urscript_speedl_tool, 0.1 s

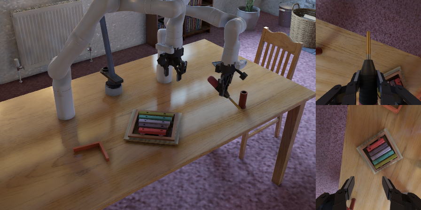R 79 795 1457, 0 100 0, -76 0 65, 63. L 326 896 1498, -7 99 -8, -55 -10 -83, 35. Camera 1126, 1 55 84, 100 -2 0

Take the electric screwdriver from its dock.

speedl(in_tool([0.001, -0.064, -0.029, 0.02, 0.03, 0.05]), a=5) # right
rq_move(68) # right
speedl(in_tool([-0.097, 0.100, 0.043, -0.60, -0.24, -0.95]), a=5) # left
rq_move(255) # left
